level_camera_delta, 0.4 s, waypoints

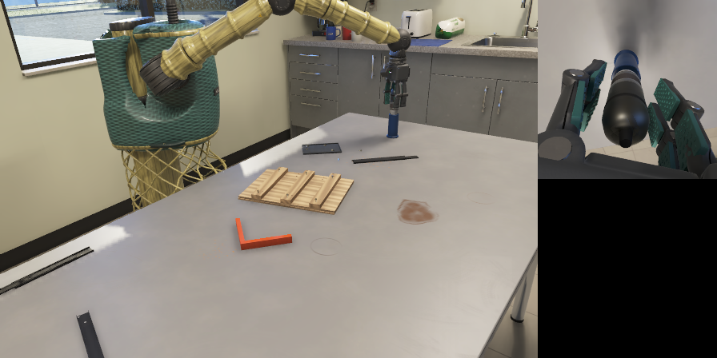R 473 467 1673, -1 100 0, -32 0 95, 56. Base. Camera 1374, -3 42 91, 100 6 0

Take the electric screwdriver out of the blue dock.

R500500499500500500488 B500500500
